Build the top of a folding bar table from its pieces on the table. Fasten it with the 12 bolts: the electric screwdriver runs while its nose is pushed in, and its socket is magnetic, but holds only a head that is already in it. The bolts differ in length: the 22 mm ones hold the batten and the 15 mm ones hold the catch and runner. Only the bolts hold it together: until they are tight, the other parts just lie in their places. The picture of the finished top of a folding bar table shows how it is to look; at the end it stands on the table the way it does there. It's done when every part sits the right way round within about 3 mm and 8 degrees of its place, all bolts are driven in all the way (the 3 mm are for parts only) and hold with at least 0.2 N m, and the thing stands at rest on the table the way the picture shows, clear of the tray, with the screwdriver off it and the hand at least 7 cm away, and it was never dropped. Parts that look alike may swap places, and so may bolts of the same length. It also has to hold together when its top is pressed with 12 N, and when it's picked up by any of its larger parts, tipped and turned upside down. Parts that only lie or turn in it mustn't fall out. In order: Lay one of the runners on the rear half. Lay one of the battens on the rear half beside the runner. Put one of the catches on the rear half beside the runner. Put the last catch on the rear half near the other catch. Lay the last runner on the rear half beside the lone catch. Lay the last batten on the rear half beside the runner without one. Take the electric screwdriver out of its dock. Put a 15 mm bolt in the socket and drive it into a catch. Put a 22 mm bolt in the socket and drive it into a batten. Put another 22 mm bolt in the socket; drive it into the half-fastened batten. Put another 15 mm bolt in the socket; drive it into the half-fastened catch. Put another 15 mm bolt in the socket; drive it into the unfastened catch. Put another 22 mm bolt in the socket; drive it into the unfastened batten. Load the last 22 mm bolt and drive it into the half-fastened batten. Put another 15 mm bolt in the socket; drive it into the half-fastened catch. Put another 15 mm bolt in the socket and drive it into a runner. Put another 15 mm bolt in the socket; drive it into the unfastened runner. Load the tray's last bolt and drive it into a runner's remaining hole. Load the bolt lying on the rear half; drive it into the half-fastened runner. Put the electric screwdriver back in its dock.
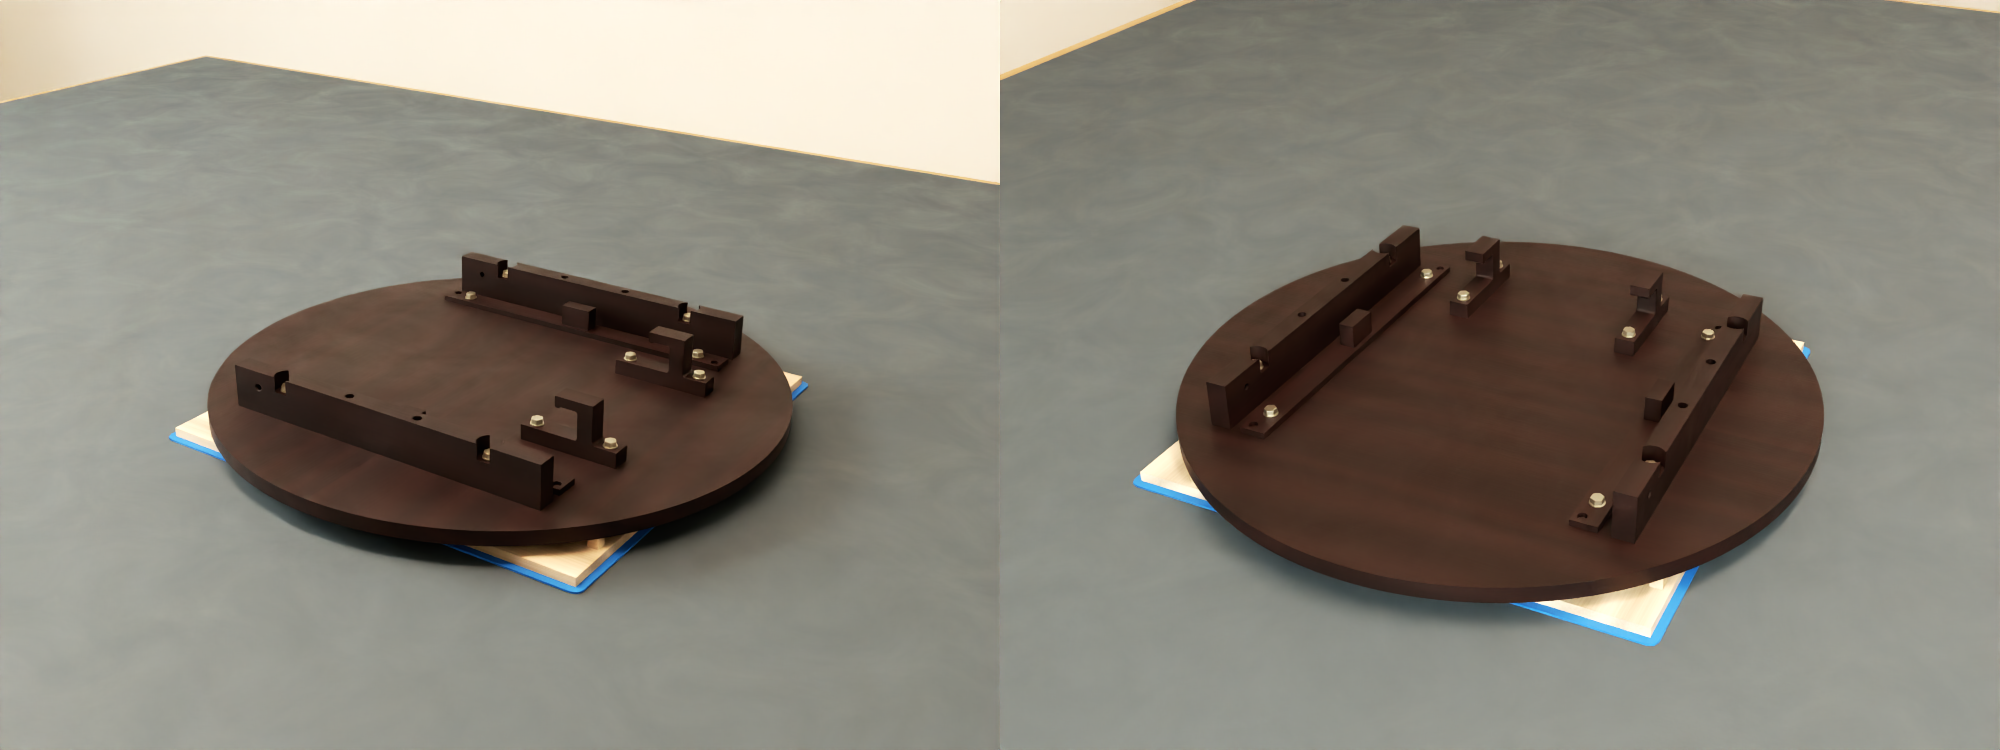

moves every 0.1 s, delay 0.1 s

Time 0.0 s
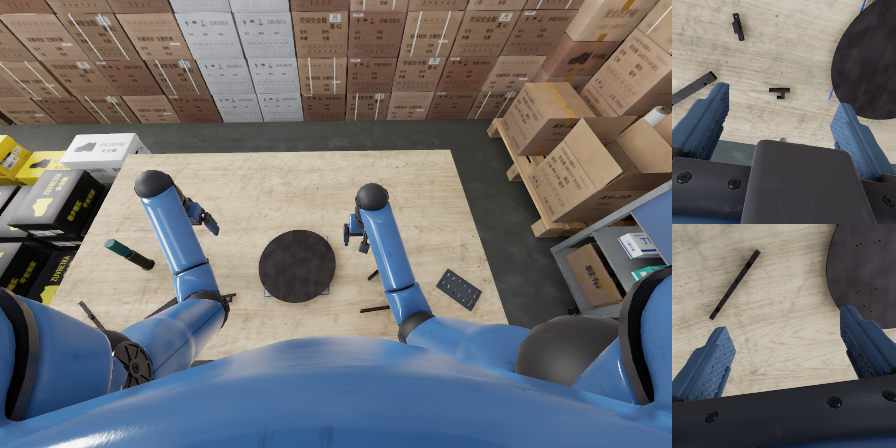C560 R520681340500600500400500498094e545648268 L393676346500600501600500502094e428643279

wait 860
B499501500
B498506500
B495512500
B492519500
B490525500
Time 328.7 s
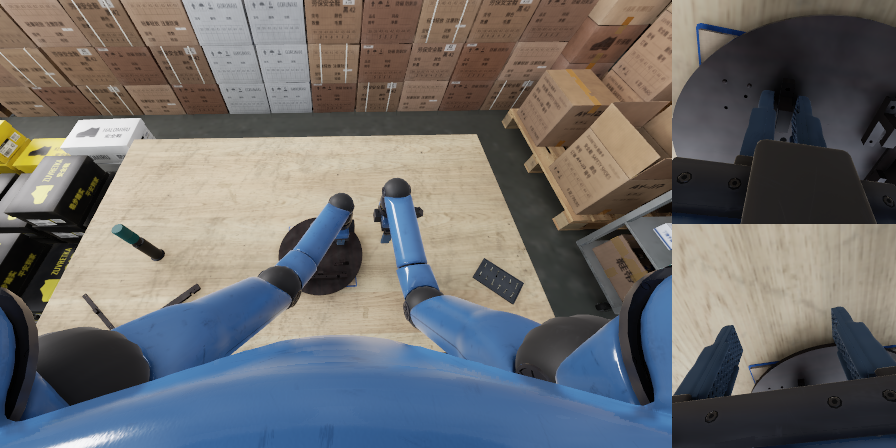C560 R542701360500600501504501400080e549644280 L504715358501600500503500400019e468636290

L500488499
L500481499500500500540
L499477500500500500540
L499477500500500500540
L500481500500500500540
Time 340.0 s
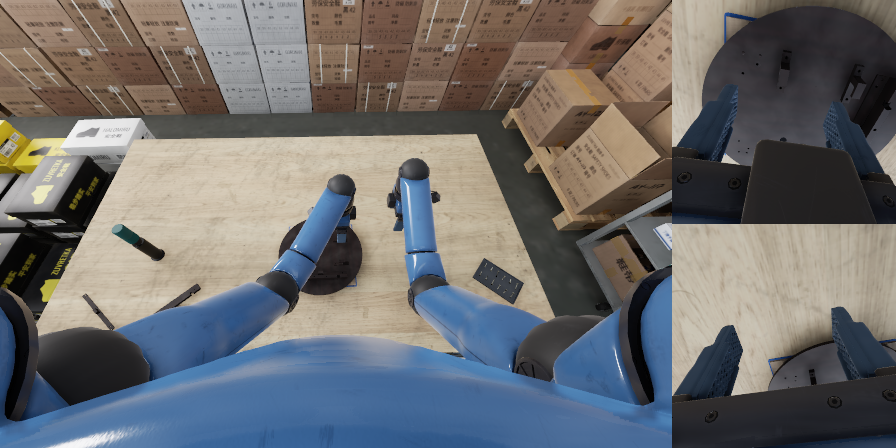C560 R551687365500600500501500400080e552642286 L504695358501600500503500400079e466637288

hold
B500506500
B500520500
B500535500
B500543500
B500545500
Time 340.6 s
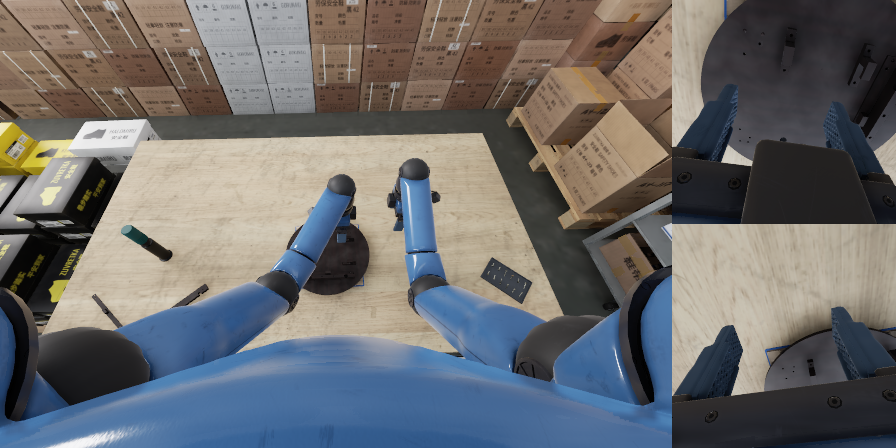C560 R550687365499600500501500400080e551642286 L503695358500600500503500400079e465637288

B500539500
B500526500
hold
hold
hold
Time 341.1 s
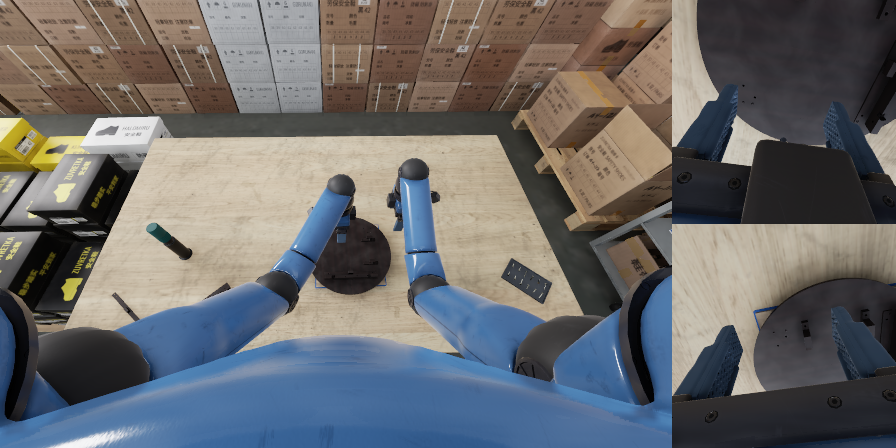C560 R552687365501600500502500400080e554642286 L505695358502600500503500400079e468637288

hold
hold
hold
hold
hold
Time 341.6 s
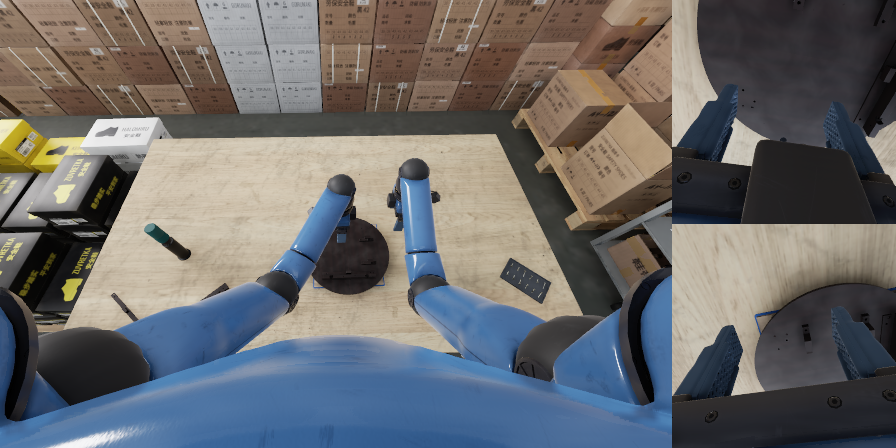C560 R551687365500600500502500400080e553642286 L504695358501600500503500400079e468637288

hold
hold
hold
hold
hold
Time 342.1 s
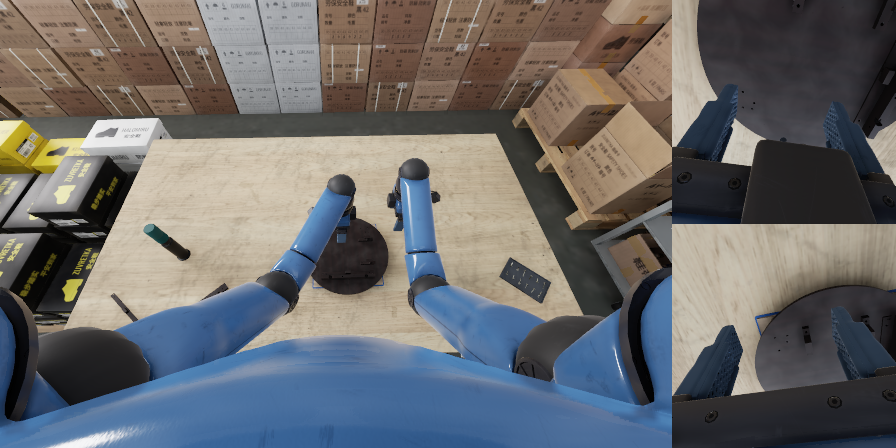C560 R551687365500600500501500400080e552642286 L504695358501600500503500400079e466637288

hold
hold
hold
hold
hold
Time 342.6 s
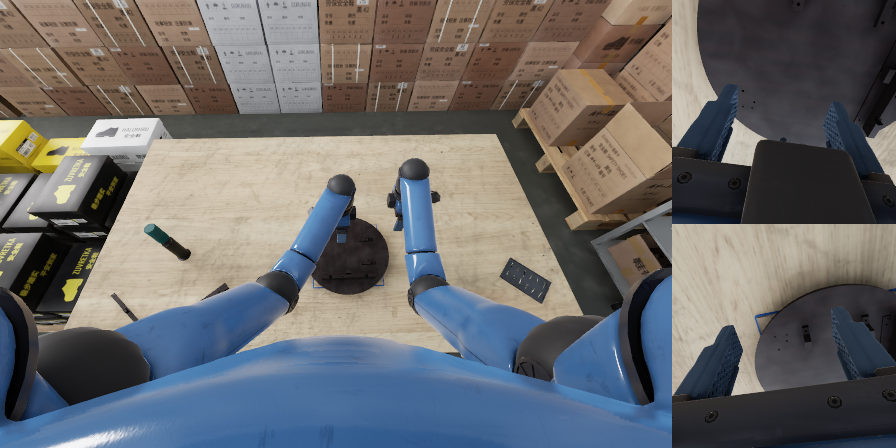C560 R551687365500600500501500400080e552642286 L503695358501600500503500400079e466637288

hold
hold
hold
hold
hold
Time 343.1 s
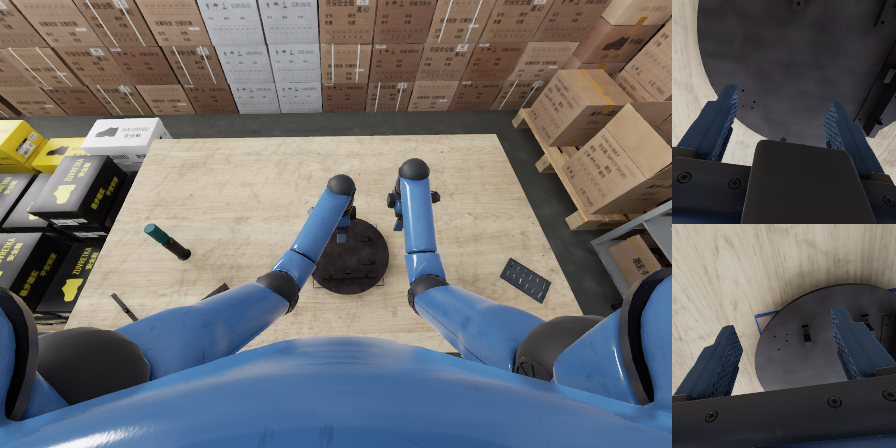C560 R551687365500600500501500400080e552642286 L504695358501600500503500400079e466637288

hold
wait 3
L500500500
R500504500e500505500 L500504500e500505500
R500512500e500513500 L500512500e500513500
R500519500e500520500 L500519500e500520500
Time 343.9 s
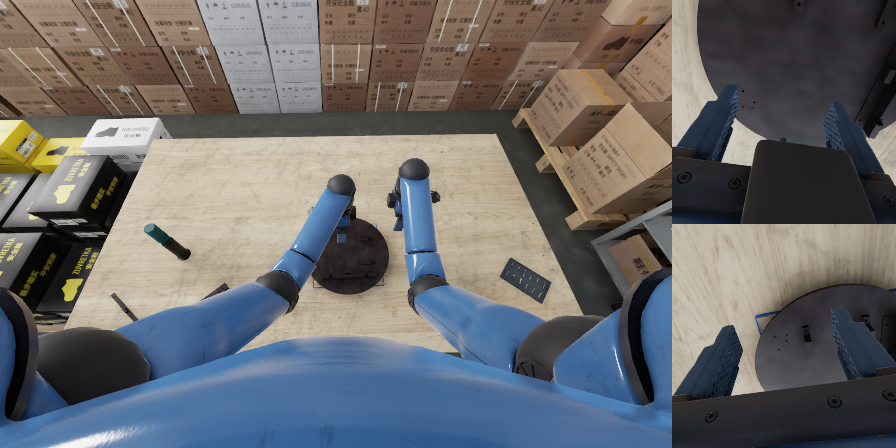C560 R551687365500600500501500400080e552642286 L504695358501600500503500400079e466637288

R500521500e500521500 L500521500e500522500
R500517500e500518500 L500517500e500518500
R500509500 L500509500
hold
L500500499
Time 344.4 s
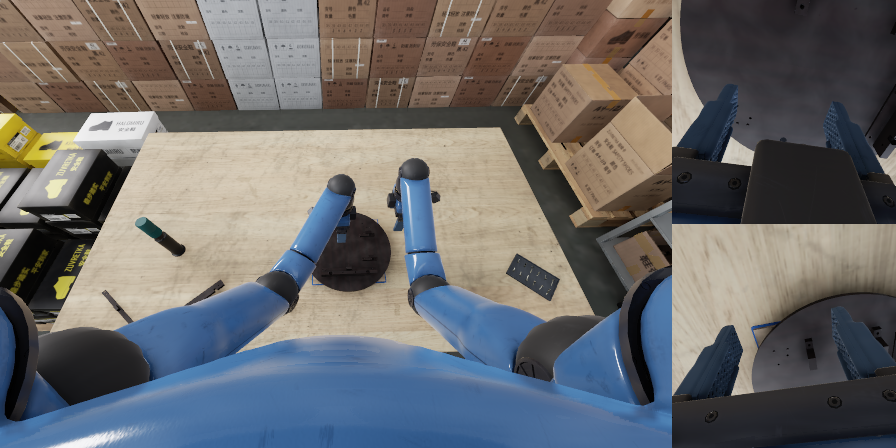C560 R551687365500600500501500400080e552642286 L504695358501600500503500400079e466637287

hold
hold
hold
hold
hold
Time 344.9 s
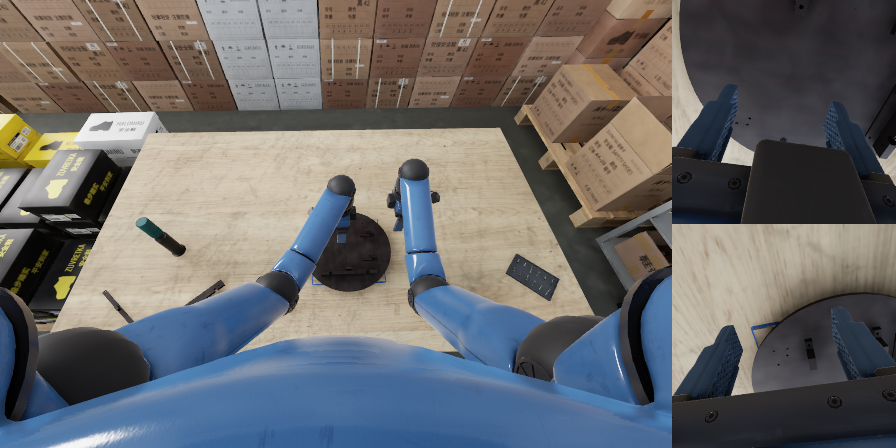C560 R551687365500600500501500400080e552642286 L504695358501600500503500400079e466637287

hold
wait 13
L497500499500499500500
L492500497500497500500
L483500494500493500500
L473500490500489500500
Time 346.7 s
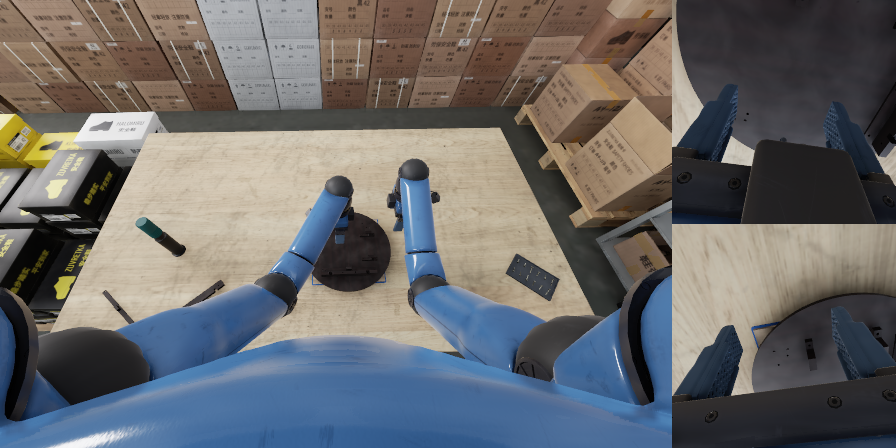C560 R551687365500600500501500400080e552642286 L501695357501600500507500400079e465638287

L464500487500486500500
L458500485500484500500
L456500483500483500500
L455501483500482500500
L455501484500482501500
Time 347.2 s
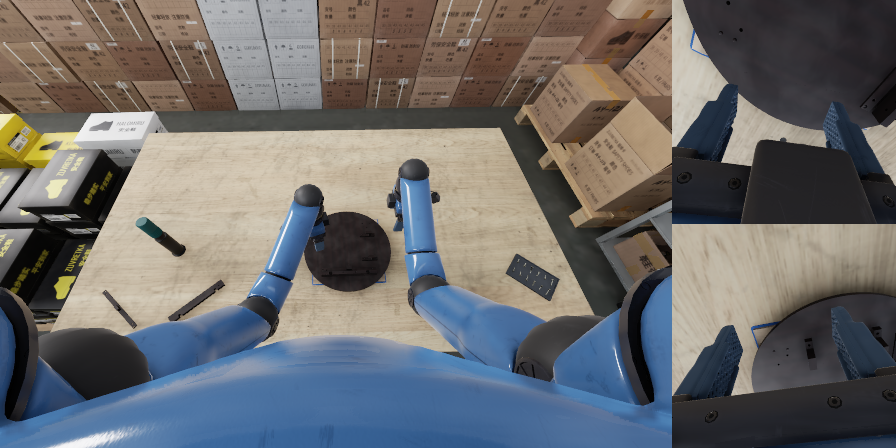C560 R551687365500600500501500400080e552642286 L480695350502600500535500406079e455645276

L456500484500483501500
L456500484499483501500
L456501484499482500500
L456501484500482500500
L455501484500482501500
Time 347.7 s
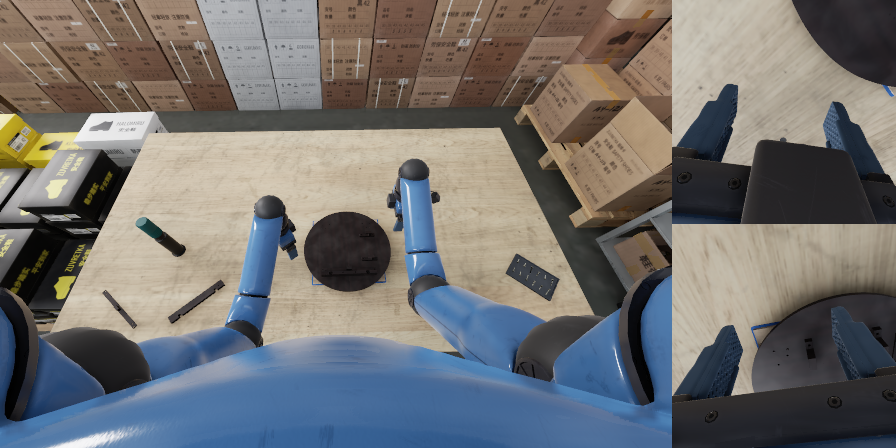C560 R551687365500600500501500400080e552642286 L453696340502600501567499426079e446649261

L455501484500482501500
L456501483500483501500
L456500483500483501500
L455500484500482501500
L455500484499482500500
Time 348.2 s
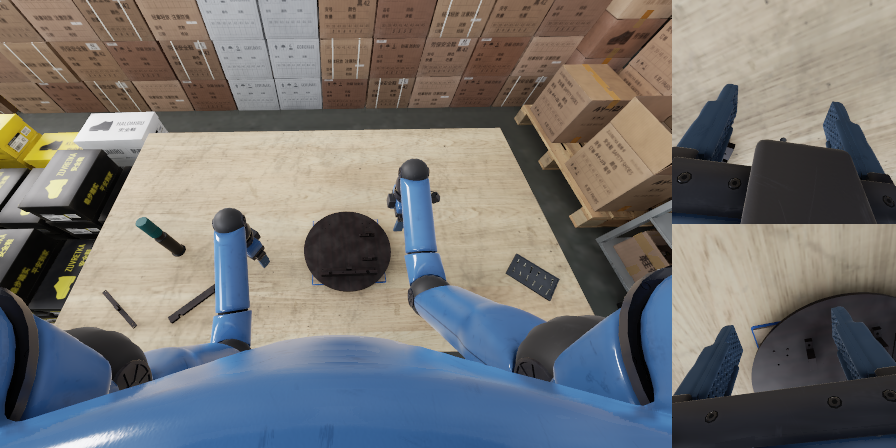C560 R551687365500600500501500400080e552642286 L430696332501600501586500449079e443650255

L455500485499482500500
L457501485500483501500
L458501485500484501500
L457500485500484501500
L456500485500483501500
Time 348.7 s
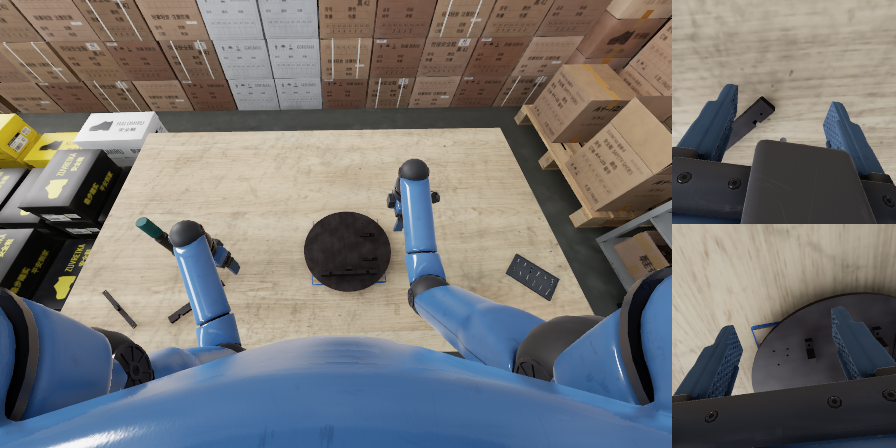C560 R551687365500600500501500400080e552642286 L406697323501600501598499480079e442650252

L455500485499482501500
L454500485499482501500
L454500485500483501500
L455500485500483501500
L455499485500482500500
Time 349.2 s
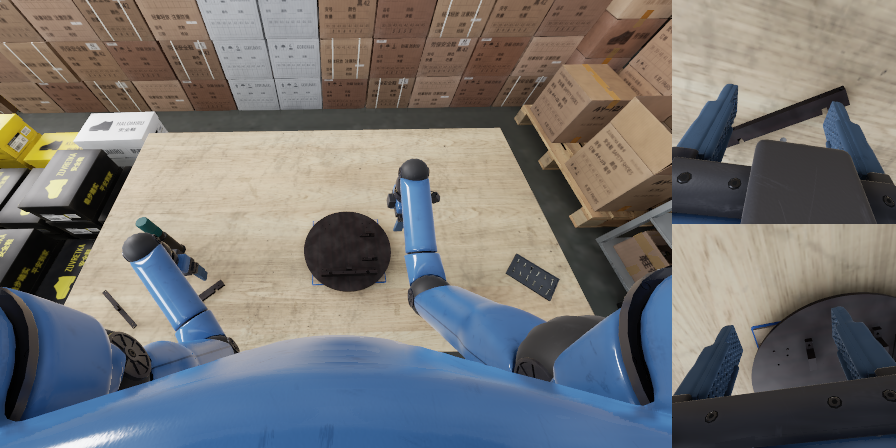C560 R551687365500600500501500400080e552642286 L379697314500600501599500517079e434649257

L455499485500482500500
L455500484499483501500
L455501483499483501500
L455500484500482501500
L456499485500482501500
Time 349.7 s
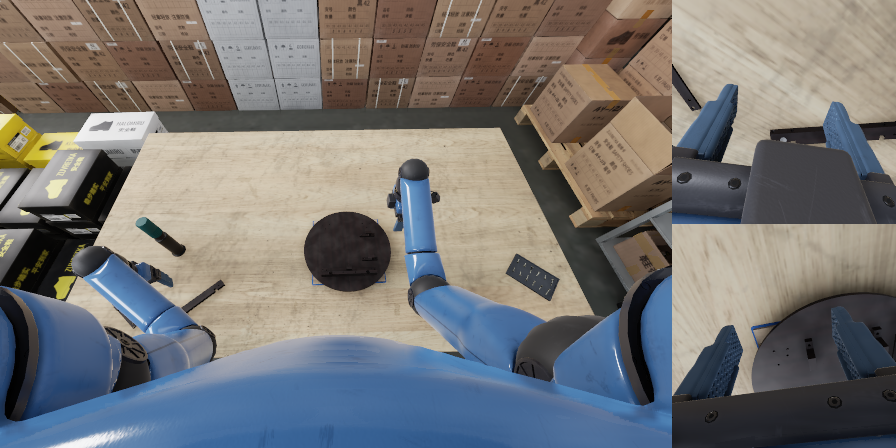C560 R551687365500600500501500400080e552642286 L356697306500600501589500546079e424647261

L456499485500482501500
L456500484500482500500
L458500485500484500500
L462500487499485501500
L470500489499488501500
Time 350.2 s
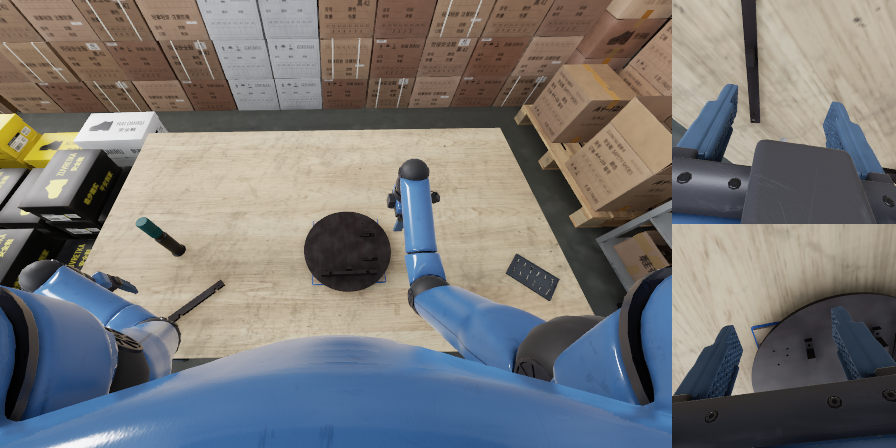C560 R551687365500600500501500400080e552642286 L332697298500600501569499573079e407640264

L480499493500492501500
L489499496500496501500
hold
L500500499500500500500
hold
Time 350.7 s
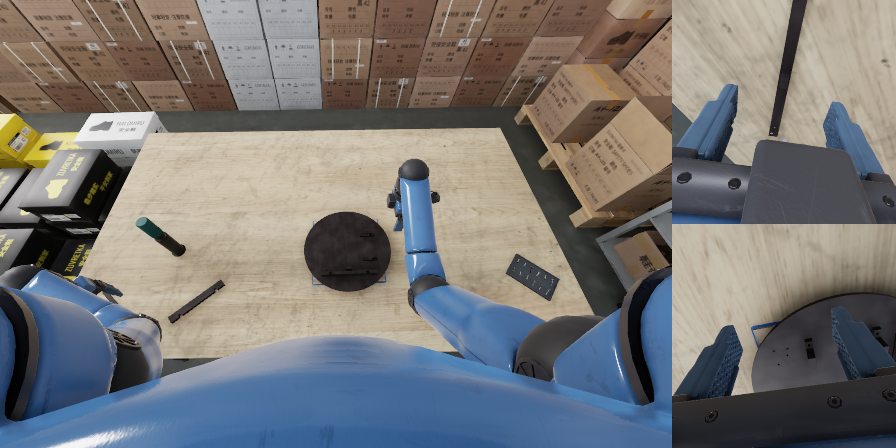C560 R551687365500600500501500400080e552642286 L325697295499600500561500579079e399636265

hold
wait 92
L500500500
L500503500
L500508501500500500460
L499514501500500500460
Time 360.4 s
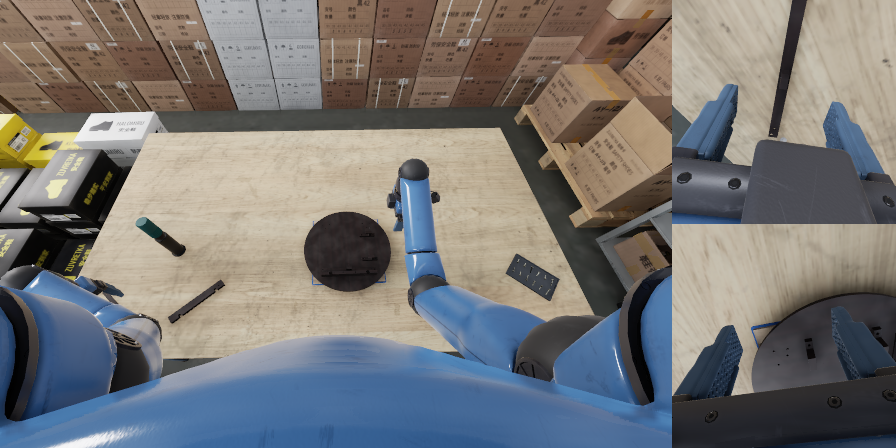C560 R551687365500600500501500400080e552642286 L325698295499600500561500579079e399636265

L499518500500500500460
L500519500
L500517500500500500460
L499513500500500500466
L499509500
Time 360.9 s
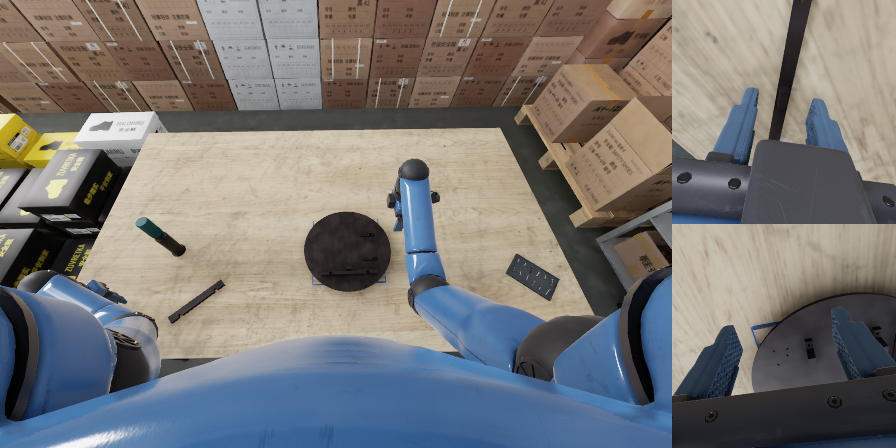C560 R551687365500600500501500400080e552642286 L324709295500600500561500579031e397634266

L500506500
L501503500
hold
hold
L500500499500500500474
hold
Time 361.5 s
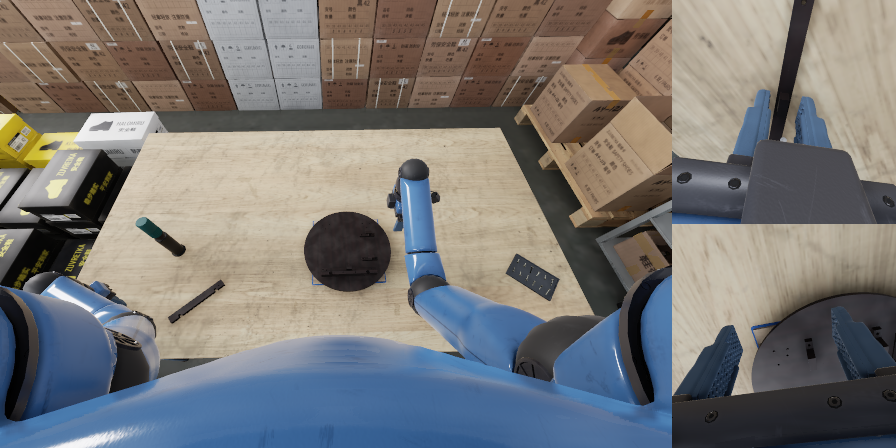C560 R551687365500600500501500400080e552642286 L324710295500600500561500579026e397634266

hold
hold
hold
hold
hold
